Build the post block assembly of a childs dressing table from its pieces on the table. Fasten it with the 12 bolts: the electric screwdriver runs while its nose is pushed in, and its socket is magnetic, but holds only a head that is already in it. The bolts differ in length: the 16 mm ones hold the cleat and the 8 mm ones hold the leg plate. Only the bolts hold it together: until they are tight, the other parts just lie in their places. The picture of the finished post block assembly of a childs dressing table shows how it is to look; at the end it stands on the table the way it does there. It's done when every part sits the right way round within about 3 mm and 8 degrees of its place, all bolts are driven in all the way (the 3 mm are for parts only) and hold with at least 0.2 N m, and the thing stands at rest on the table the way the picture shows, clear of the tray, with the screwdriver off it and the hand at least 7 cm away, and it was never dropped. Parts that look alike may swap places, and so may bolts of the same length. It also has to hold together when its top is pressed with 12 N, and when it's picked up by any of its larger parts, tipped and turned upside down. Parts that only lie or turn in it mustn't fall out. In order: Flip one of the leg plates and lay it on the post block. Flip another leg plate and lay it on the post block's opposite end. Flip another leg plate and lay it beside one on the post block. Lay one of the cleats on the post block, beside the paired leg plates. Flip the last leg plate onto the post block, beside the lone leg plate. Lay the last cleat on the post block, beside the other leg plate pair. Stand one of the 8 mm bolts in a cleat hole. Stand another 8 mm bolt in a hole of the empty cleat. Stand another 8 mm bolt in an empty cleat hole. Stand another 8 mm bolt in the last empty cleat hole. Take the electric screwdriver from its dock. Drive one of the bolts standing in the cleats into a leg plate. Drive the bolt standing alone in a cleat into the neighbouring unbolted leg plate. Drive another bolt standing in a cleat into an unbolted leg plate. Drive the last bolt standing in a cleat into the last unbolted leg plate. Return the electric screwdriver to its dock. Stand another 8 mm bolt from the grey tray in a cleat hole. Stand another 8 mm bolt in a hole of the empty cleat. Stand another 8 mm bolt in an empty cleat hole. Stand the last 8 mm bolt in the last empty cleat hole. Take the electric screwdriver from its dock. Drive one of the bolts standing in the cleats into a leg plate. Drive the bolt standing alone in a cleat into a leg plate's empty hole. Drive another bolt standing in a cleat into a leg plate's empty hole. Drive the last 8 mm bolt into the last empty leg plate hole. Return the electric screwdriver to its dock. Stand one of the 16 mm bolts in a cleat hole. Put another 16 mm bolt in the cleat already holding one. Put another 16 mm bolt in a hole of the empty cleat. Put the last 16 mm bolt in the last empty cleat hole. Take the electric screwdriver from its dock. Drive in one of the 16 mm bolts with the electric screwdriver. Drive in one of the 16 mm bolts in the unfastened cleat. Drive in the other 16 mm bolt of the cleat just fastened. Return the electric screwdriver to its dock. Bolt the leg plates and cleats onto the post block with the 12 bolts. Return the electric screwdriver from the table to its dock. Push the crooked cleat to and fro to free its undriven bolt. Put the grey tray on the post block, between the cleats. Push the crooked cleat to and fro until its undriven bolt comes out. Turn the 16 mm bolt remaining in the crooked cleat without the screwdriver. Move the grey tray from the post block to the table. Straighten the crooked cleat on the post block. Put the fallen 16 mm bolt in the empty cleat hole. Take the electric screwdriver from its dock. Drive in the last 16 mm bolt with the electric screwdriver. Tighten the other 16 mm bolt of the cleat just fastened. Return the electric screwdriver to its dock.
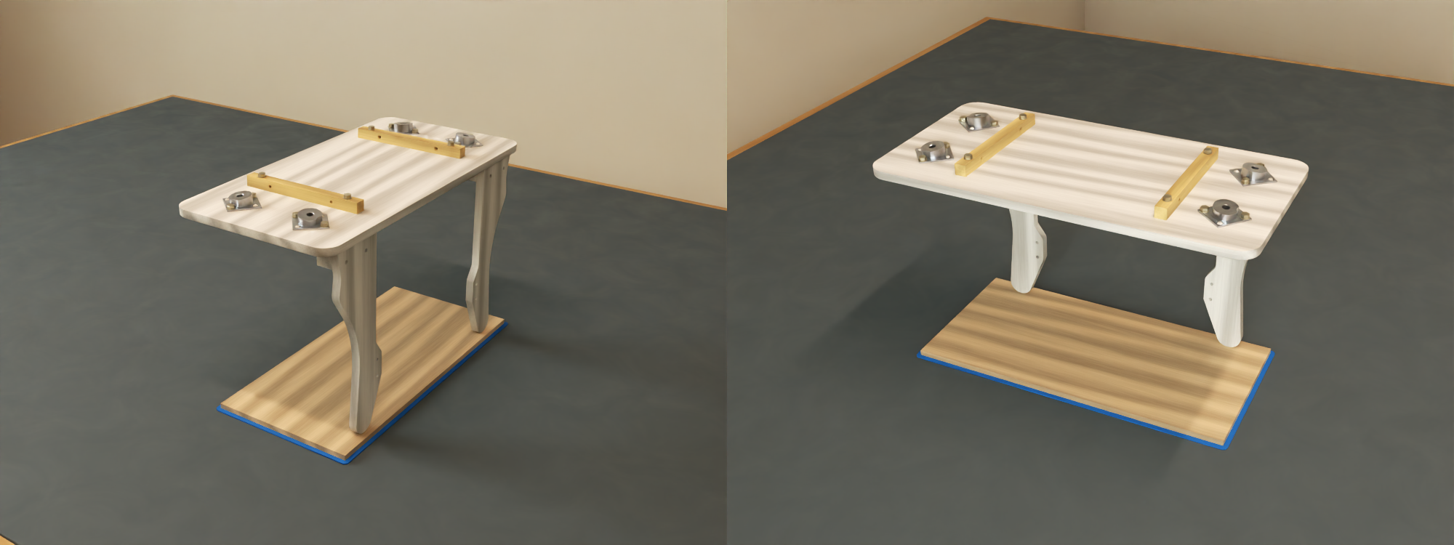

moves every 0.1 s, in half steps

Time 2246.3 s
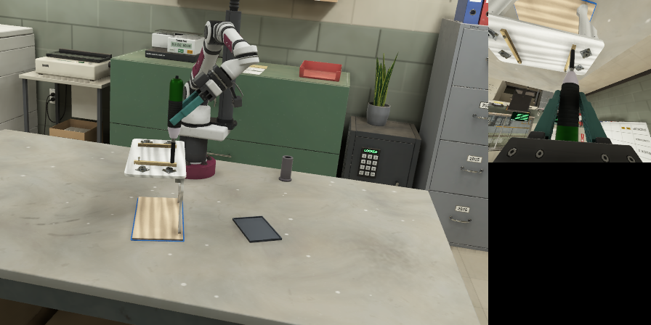C519 R460587584430569481528501404035

R502498489499414498500
R504500489499386498500
R511498494502384499500
R509496498501422502500
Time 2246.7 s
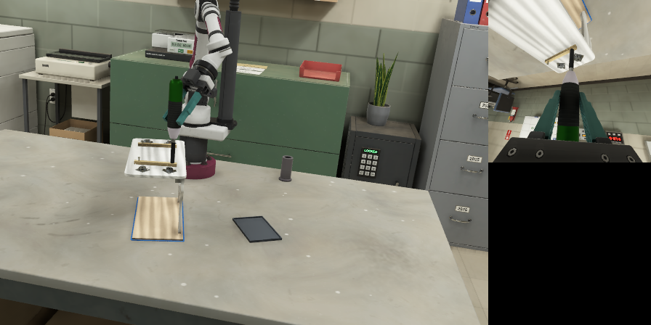C519 R460587582460569440583500445035

R504500502501468502500
R501502502
hold
hold
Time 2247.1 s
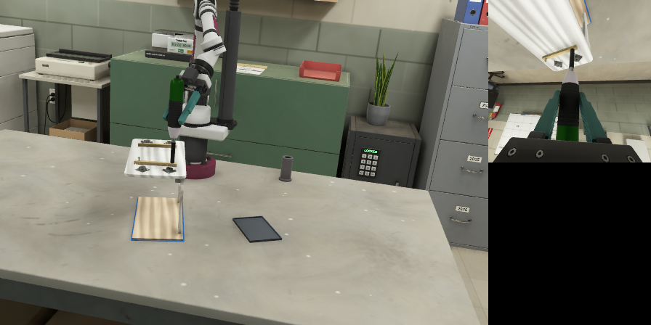C519 R461587582468569435590501457035

hold
hold
hold
hold
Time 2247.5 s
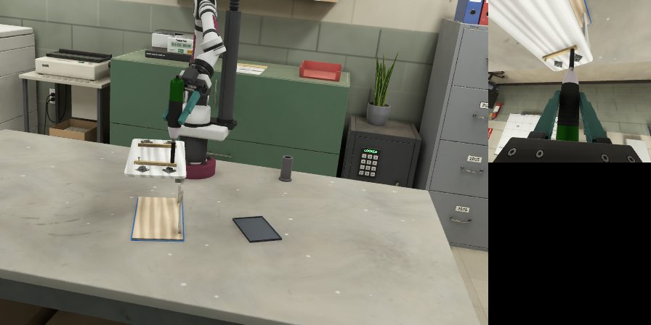C519 R461587582468569435590501457035

hold
hold
hold
hold
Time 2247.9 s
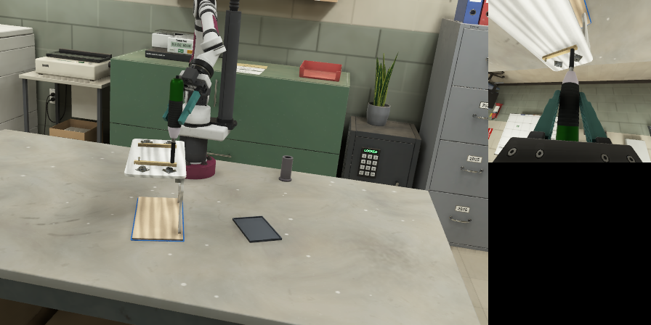C519 R461587582468569435590501457035

hold
hold
hold
hold
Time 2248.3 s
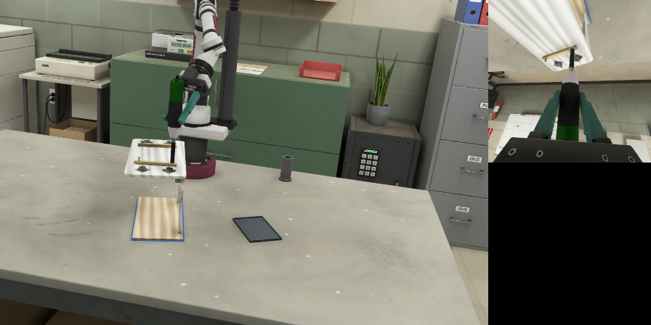C519 R461587582468569435590501457035

hold
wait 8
R501500502
R500498503
R501496502
